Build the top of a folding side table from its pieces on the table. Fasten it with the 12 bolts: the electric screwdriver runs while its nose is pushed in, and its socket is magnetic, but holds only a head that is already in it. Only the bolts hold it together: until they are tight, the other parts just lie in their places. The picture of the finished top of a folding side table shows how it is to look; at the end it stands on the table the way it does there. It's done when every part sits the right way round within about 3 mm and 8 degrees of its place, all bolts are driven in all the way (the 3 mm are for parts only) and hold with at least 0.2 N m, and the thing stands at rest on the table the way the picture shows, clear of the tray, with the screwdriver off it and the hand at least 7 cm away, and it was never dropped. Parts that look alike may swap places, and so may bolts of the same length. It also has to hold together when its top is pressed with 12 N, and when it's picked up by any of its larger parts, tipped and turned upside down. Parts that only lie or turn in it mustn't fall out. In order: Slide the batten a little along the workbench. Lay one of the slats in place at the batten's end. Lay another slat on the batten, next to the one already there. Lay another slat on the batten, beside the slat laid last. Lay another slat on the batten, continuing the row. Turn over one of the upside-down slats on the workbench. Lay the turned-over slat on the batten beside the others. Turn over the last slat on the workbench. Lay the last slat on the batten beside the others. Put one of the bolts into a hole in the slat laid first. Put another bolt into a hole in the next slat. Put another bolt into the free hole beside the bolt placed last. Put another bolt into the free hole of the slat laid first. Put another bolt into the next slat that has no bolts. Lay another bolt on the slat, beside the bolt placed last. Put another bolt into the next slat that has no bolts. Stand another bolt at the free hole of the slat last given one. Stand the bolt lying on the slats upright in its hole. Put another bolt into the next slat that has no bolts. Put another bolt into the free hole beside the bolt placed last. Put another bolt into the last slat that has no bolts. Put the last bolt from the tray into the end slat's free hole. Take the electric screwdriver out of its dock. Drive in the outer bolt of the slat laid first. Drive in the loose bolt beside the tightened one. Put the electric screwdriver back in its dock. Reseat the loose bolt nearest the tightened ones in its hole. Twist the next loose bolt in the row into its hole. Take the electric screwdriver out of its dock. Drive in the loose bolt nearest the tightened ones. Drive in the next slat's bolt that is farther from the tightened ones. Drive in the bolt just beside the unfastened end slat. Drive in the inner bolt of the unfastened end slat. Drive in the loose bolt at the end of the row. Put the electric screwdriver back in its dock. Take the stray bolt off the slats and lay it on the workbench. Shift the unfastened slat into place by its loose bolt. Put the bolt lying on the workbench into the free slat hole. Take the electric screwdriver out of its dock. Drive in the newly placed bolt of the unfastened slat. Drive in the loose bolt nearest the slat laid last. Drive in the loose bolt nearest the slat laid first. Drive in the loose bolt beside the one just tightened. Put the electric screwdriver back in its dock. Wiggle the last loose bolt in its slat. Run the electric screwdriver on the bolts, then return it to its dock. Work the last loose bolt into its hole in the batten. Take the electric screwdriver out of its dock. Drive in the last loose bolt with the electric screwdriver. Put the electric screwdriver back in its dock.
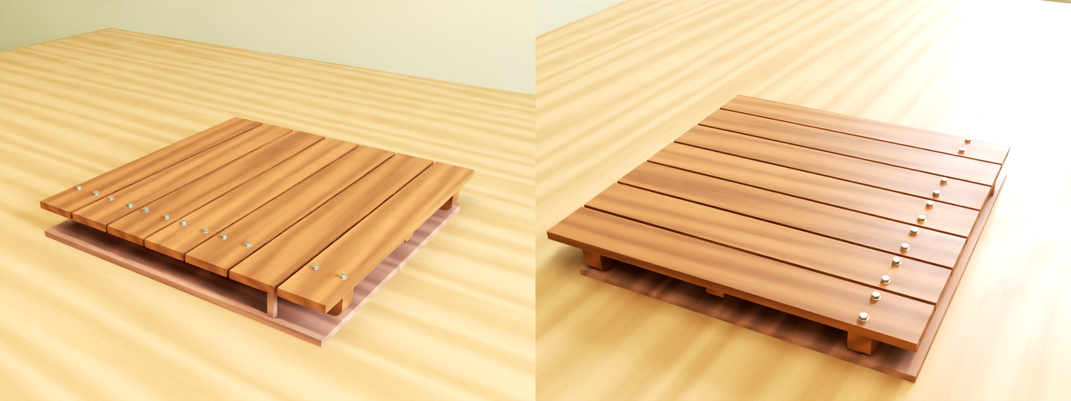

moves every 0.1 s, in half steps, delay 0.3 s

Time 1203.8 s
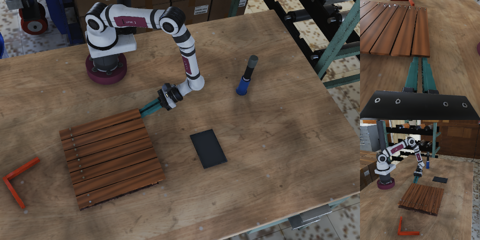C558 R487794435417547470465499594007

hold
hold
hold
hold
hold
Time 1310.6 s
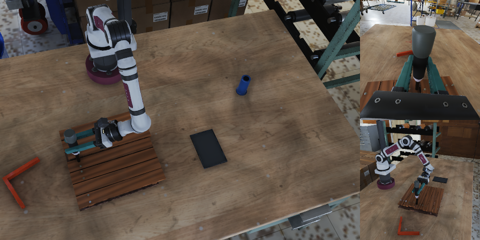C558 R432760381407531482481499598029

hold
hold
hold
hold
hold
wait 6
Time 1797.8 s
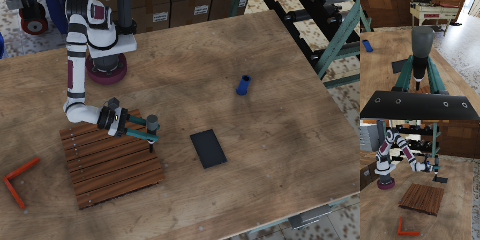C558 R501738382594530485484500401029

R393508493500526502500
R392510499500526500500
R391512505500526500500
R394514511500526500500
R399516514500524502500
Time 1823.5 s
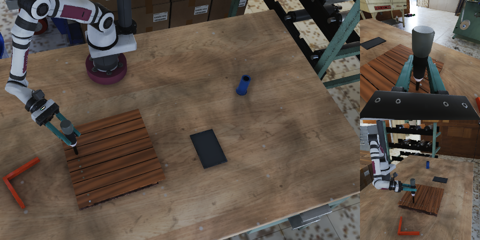C558 R439756385574530440437502422029

hold
R500504500
hold
hold
hold
hold
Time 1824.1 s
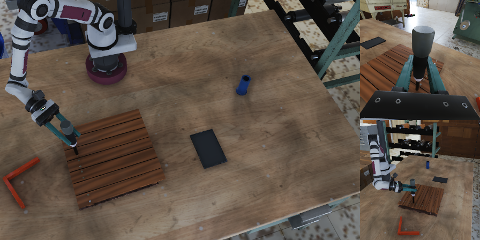C558 R439757385574530440437501422029

hold
hold
hold
hold
hold
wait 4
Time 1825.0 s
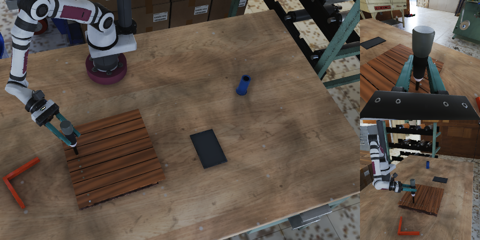C558 R439757385574530440437501422029

hold
hold
hold
hold
hold
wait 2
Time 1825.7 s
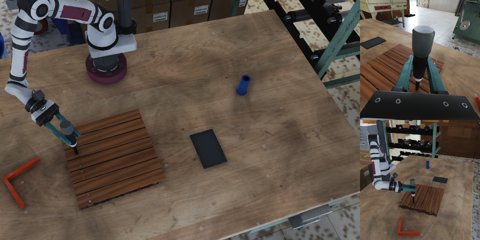C558 R439757385574530440437501422029

hold
hold
hold
hold
hold
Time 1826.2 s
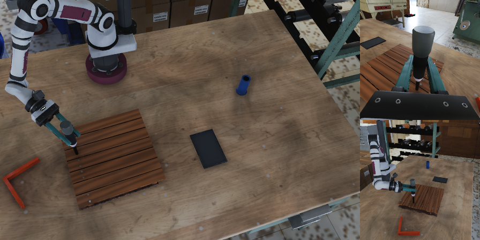C558 R439757385574530440437501422029

hold
hold
hold
hold
hold
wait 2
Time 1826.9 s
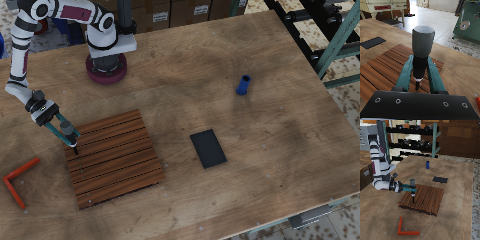C558 R439757385574530440437501422029

hold
hold
hold
hold
hold
hold
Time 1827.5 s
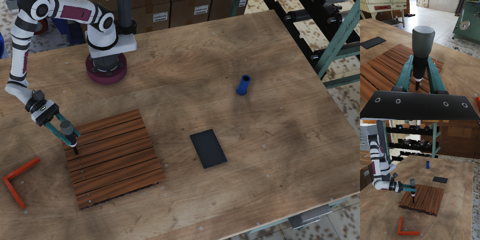C558 R439757385574530440437501422029

hold
hold
hold
hold
hold
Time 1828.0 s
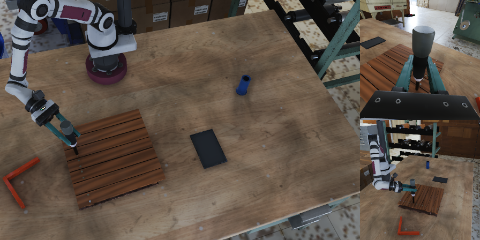C558 R439757385574530440437501422029

hold
hold
hold
hold
hold
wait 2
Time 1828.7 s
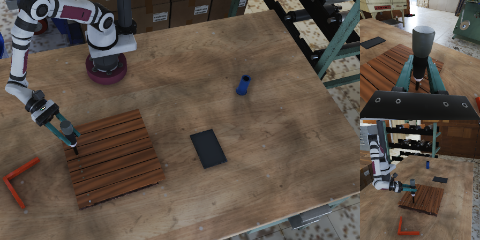C558 R439757385574530440437501422029

hold
hold
hold
hold
hold
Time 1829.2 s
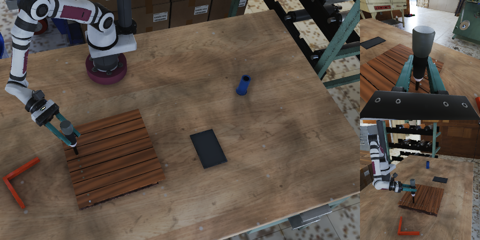C558 R439757385574530440437501422029

hold
hold
hold
hold
hold
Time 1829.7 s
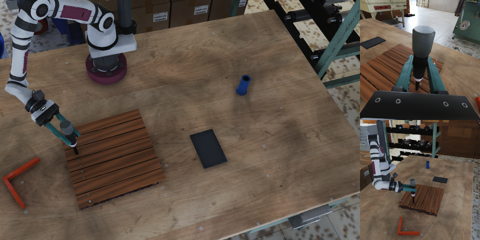C558 R439757385574530440437501422029

hold
hold
hold
hold
hold
hold
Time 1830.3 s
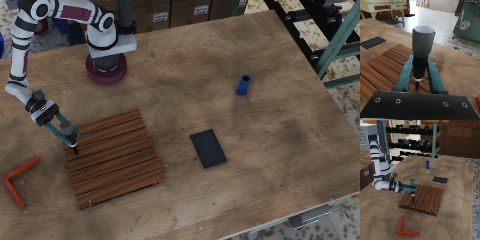C558 R439757385574530440437501422029

hold
R502502502
hold
hold
hold
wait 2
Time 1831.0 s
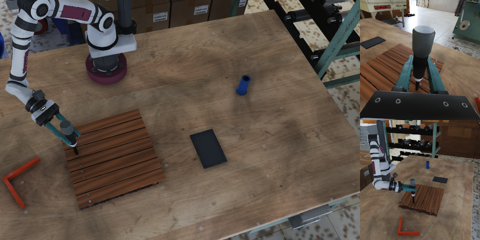C558 R439757385574530440437501422029

hold
hold
hold
hold
hold
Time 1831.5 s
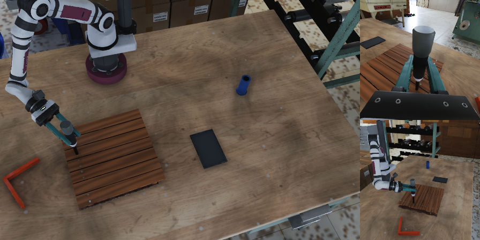C558 R439757385574530440437501422029

hold
hold
hold
hold
hold
hold
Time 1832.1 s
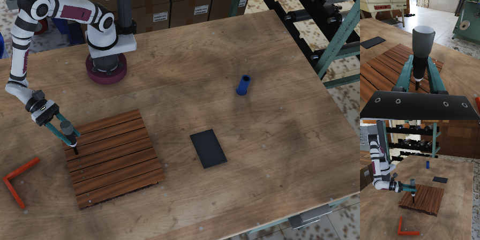C558 R439757385574530440437501422029

hold
hold
hold
hold
R500504500502500500500
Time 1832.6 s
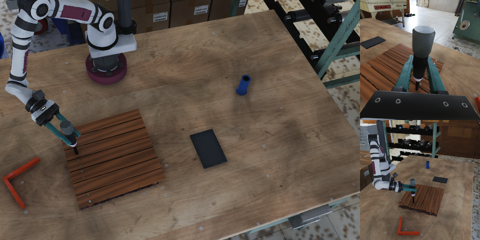C558 R439757385574530440437501422029

R500504502500500502500
R500504502
R500506500
hold
hold
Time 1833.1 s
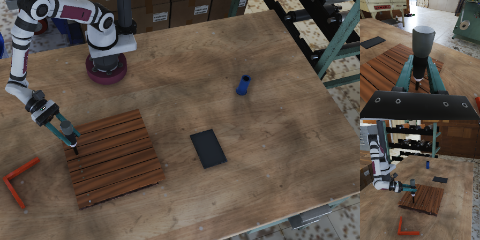C558 R439757385574530440437500422029

R500506500
hold
R500506500
hold
R502506500
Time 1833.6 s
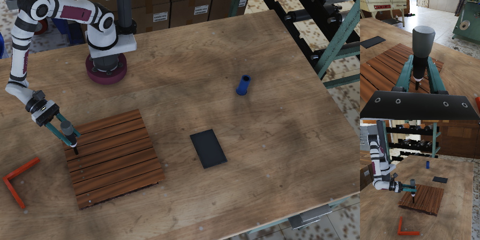C558 R439757385574530440437501422029

hold
R500506502
hold
hold
R502506500
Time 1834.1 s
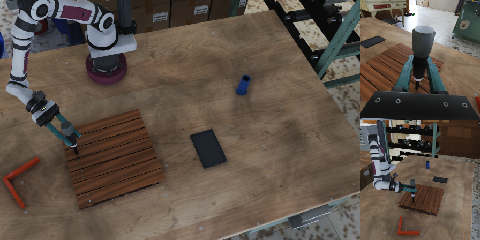C558 R439758385574531440437501422029

hold
hold
hold
hold
hold
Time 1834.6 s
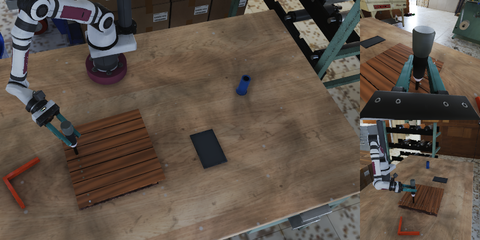C558 R439758385574531440437500422029

R502504502
R500502502
R500500500
R500500500
hold
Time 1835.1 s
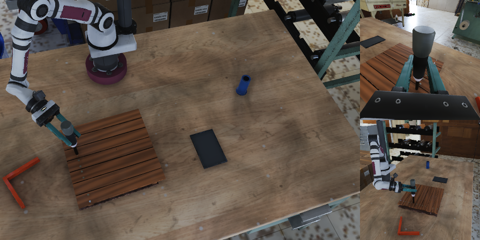C558 R439758385574531440437500422029

R500500500
hold
hold
hold
hold
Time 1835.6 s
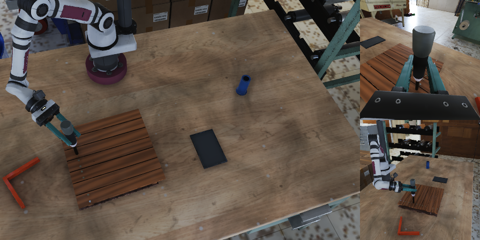C558 R439757385574531440437501422029

hold
hold
hold
hold
hold
hold
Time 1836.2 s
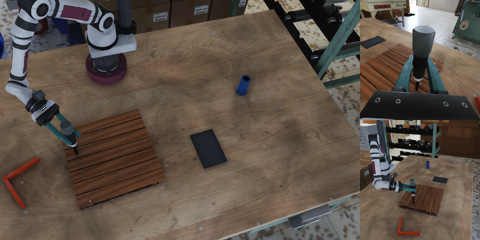C558 R439757385574531440437501422029

hold
hold
hold
R500502502
hold
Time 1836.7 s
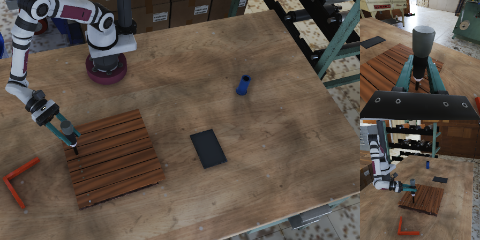C558 R439757385574531440437501422029

hold
hold
hold
hold
hold
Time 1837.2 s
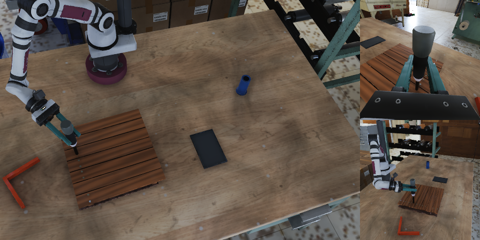C558 R439757385574530440437500422029

hold
hold
hold
hold
hold
hold
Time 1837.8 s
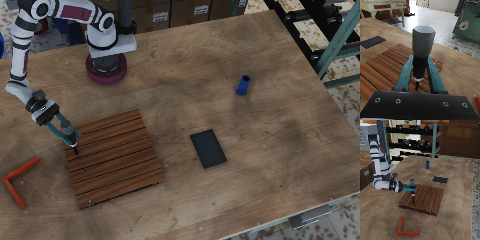C558 R439757385574530440437500422029

hold
hold
hold
hold
hold
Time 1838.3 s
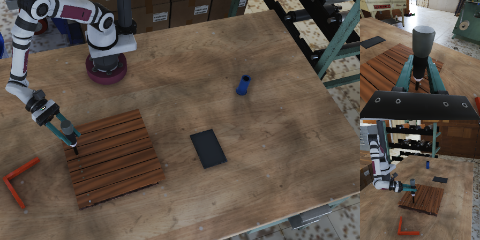C558 R439757385574530440437500422029

hold
hold
hold
hold
hold
hold
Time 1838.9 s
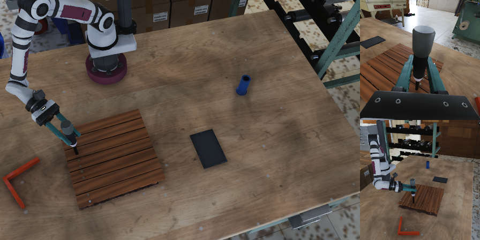C558 R439757385574531440437500422029

hold
hold
hold
hold
hold
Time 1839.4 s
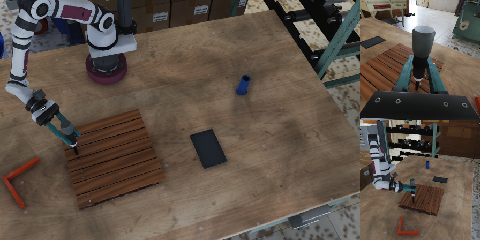C558 R439757385574530440437500422029

hold
hold
hold
hold
hold
hold
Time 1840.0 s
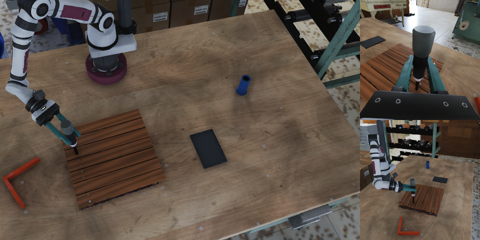C558 R439757385574531440437500422029

hold
hold
hold
hold
hold
hold
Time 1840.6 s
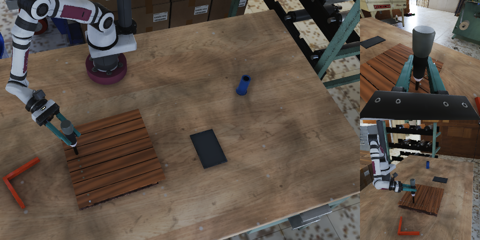C558 R439757385574531440437500422029

hold
hold
hold
hold
hold
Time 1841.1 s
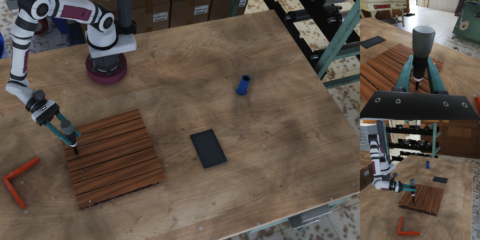C558 R439757385574531440437500422029

hold
hold
hold
hold
hold
hold
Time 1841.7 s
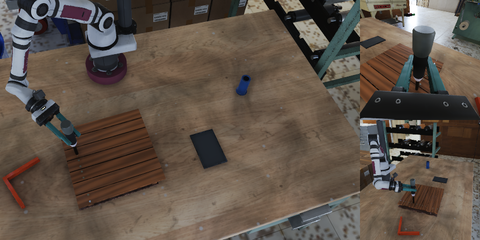C558 R439757385574531440437500422029

hold
hold
hold
hold
hold
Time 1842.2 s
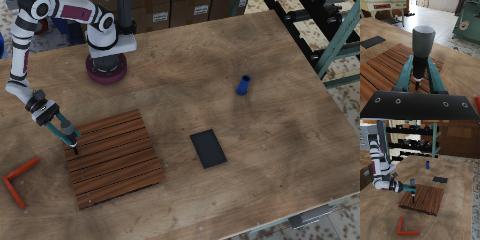C558 R439757385574531440437500422029

hold
hold
hold
hold
hold
hold
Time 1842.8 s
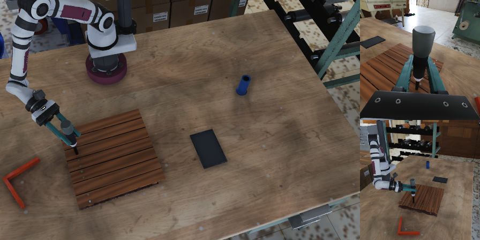C558 R439757385574531440437500422029

hold
hold
hold
hold
hold
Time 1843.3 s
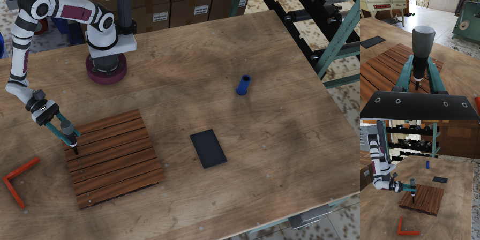C558 R439757385574531440437500422029

hold
hold
hold
hold
hold
hold
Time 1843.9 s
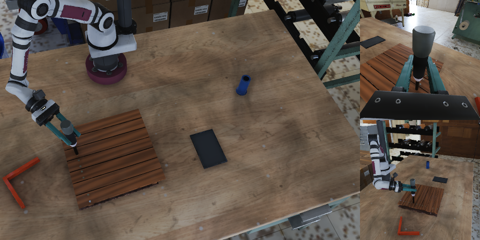C558 R439757385574531440437500422029

hold
hold
R500502500502498500500
R500500502500496500500
R502500502500494502500
R502500502500492502500
